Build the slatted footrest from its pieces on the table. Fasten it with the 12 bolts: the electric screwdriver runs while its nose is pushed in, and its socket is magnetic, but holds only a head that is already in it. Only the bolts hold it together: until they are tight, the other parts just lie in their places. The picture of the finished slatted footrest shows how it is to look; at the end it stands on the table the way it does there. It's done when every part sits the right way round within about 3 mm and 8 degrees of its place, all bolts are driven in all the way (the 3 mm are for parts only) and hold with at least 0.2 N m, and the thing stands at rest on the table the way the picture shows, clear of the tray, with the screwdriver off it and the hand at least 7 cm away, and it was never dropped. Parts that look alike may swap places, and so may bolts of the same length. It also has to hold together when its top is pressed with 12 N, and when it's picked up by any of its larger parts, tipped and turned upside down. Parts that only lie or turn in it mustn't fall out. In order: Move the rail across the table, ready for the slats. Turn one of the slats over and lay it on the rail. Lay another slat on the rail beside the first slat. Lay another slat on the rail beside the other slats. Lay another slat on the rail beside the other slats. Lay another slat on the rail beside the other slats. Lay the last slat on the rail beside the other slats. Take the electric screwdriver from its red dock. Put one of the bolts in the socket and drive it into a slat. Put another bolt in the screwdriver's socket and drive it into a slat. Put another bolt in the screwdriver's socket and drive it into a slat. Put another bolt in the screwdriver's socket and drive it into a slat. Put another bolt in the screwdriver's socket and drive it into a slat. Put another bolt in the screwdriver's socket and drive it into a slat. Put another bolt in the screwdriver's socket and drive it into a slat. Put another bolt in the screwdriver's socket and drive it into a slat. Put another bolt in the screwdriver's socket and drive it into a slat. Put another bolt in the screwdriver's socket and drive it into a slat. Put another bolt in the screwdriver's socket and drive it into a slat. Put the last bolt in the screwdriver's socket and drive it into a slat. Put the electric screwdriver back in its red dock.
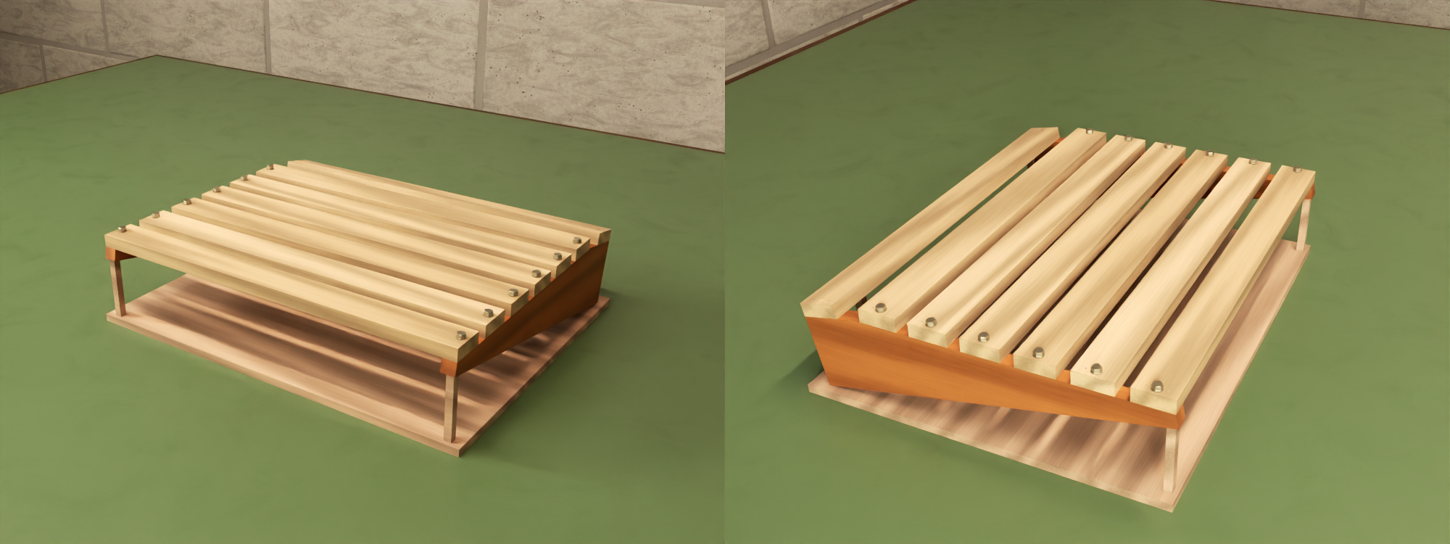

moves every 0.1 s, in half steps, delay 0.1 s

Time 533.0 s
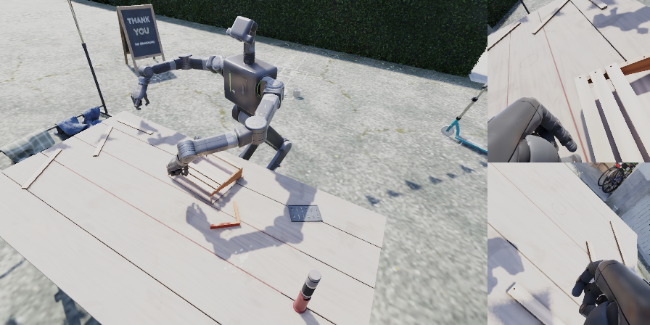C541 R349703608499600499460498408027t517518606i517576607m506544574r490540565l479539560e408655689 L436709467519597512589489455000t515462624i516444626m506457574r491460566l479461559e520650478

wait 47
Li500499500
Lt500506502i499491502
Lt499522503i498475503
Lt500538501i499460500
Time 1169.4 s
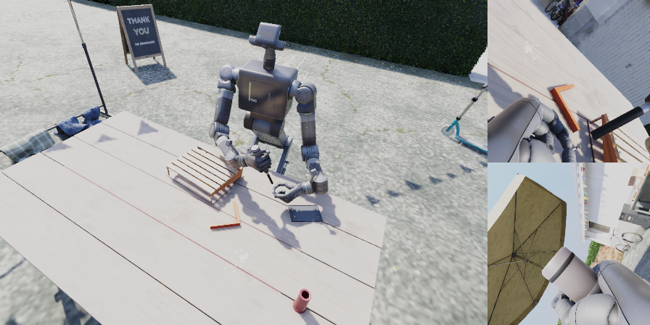C541 R538662454587451505500491400000t537565602i519535572m506533572r492529568l479528567e474701549 L542716454413514546544482588000t518461605i519448607m507455563r490457556l478458551e603718531

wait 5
Rm501509485
hold
hold
Rr499514483
hold
hold
Rm500509485 L500494502
L498490500
L498484500
L496480499
L496482499
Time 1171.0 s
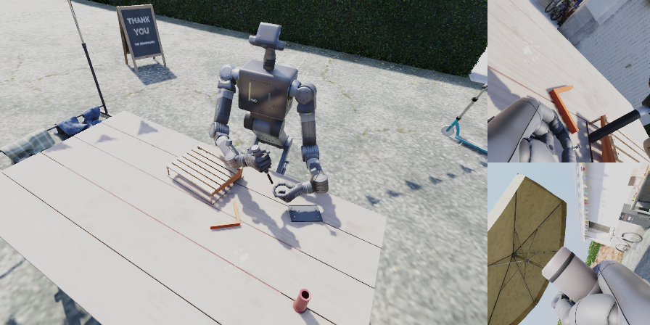C541 R538662454587451505500491400000t537565602i519535572m506533572r492529568l479528567e474701549 L542714454413514546544482588000t518461605i519448607m507455563r490457556l478458551e603717530

Rm499510485 L496486501
Rr498514483
hold
L500496502
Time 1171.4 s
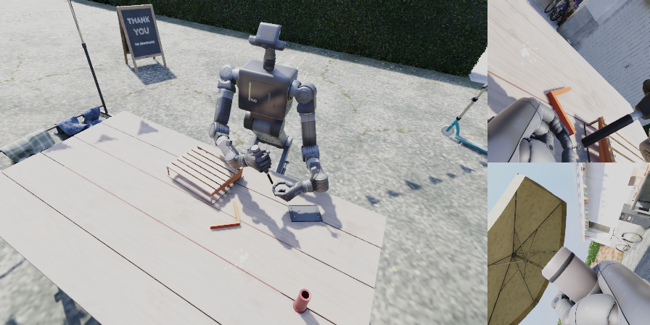C541 R538662454587451505500491400000t537565602i519535572m505533572r491529568l479528567e474701549 L542712453413514546544482588000t518461605i519448607m507455563r490457556l478458551e603717530

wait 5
L498494501
L496492501
Rm500509485 L496490501
L495490503
L495488503
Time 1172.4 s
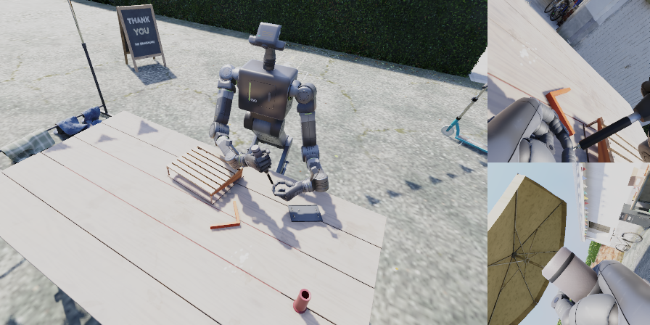C541 R538662454587451505500491400000t537565602i519535572m505533572r491529568l479528567e474701549 L541711453413514546544482588000t518461605i519448607m507455563r490457556l478458551e603717529

Rl499511480 L495488503
L495490503
L498492501
Ri503510483 L498494501
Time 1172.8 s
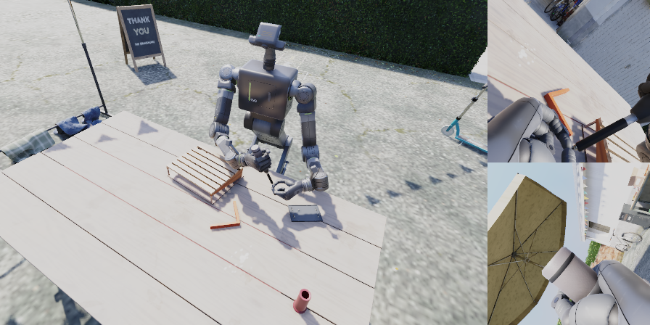C541 R538662454587451505500491400000t537565602i519535572m505533572r491529568l479528567e474701549 L540710453413514546544482588000t517461605i519448607m507455563r490457556l478458551e603717529

Lt500496499
hold
hold
hold
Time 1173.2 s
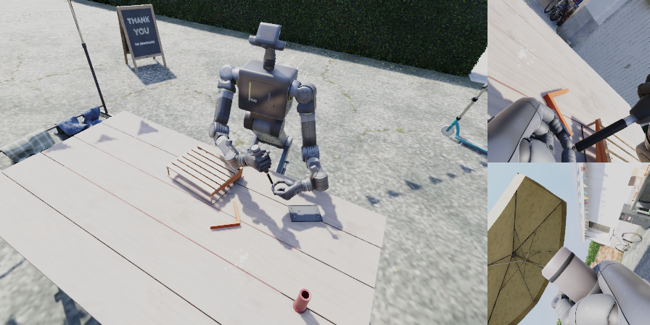C541 R538662454587451505500491400000t537565602i520535572m505533572r491529568l479528567e473701549 L540710453413514546544482588000t517461605i519448607m507455563r490457556l478458551e603717529

Rl500511480 L497494503t501492496i502509493m500500501r500500501
L495490503t502487493i503513490
L495488503i503514490
L493488502m500500499r500500499
L493488502
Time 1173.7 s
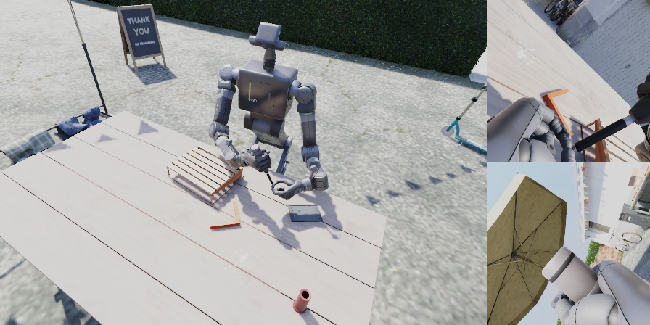C541 R538661454587452505500491400000t537565602i520535572m505533572r491529568l479528567e473701549 L540709453412514546544482588000t517460605i519447607m507455564r490457557l478458551e603717529

hold
hold
L496490501
L496490501i503514489
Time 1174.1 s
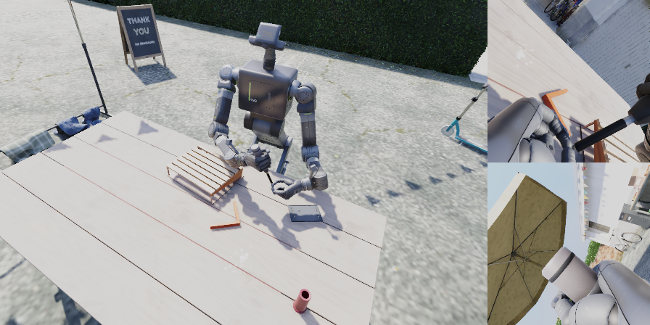C541 R538661454588452505500490400000t537565602i520535572m505533572r491529568l479528567e473701549 L540709453413514546544481588000t517460605i519448607m507455563r490457556l478458551e602717529

Ri502510482
Rt497506496
L498490501
hold
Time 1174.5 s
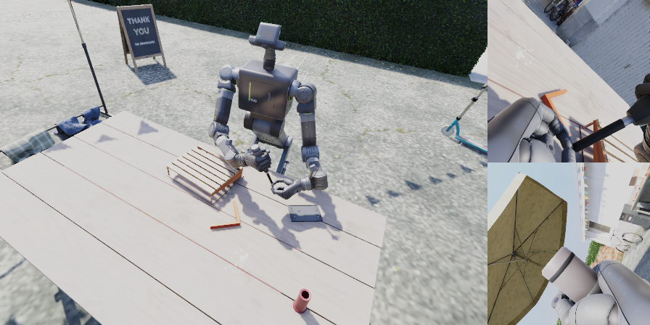C541 R538661454587452505500490400000t537565602i520535572m505533572r491529568l479528567e473701549 L539709453413514546544481588000t517460606i519448607m507455563r490457556l478458551e602717528

hold
hold
Rt497505497m500510486 Lt502487492
hold
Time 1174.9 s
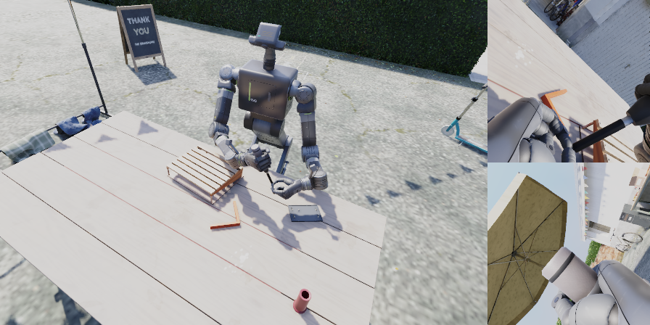C541 R538661454588452505500490400000t536566601i520535572m505533572r491529568l479528567e473701549 L539708453413514546544481588000t517460606i519448607m507455563r490457556l478458551e602717528

Rl499511480
hold
Rm500509485 Le536490497
hold
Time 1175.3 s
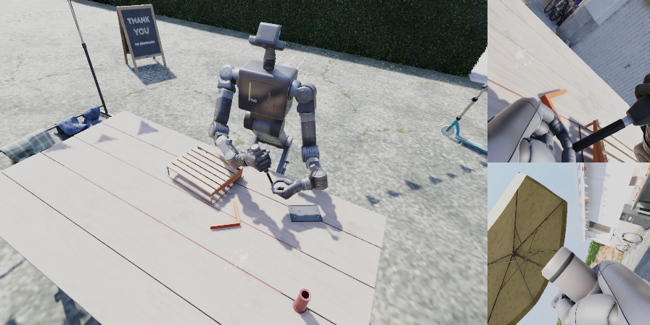C541 R538661454588452505500490401000t536566601i520535572m506533572r491529568l479528567e473701549 L539708453413514546544481588000t517460606i519448607m507455563r490457556l478458551e602717528

hold
L497492503
hold
hold
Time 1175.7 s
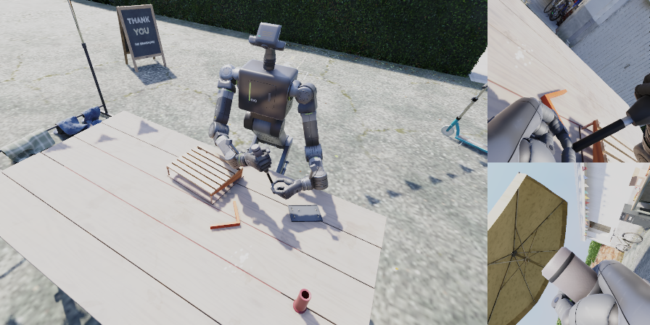C541 R538661454588452505500490401000t536566601i520535572m506533572r491529568l479528567e473701549 L539708453413514546544482588000t517460606i519448607m507455563r490457556l478458551e607716528

hold
hold
hold
hold
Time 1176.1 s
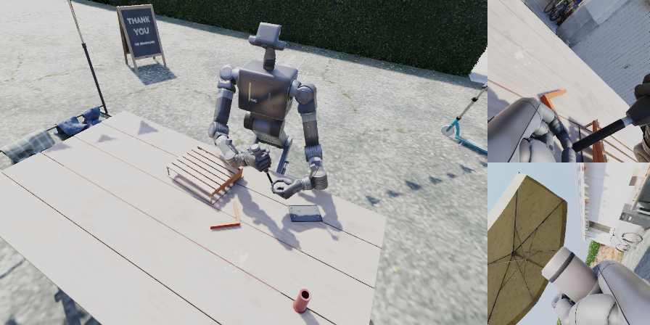C541 R538661454588452505500490400000t536566601i520535572m506533572r491529568l479528567e473701549 L539708453413514546544482588000t517460606i519448607m507455563r490457556l478458551e607716528

Rt498504498l500511480 L500496502
L501498502
L503502503
L503502503i503513490
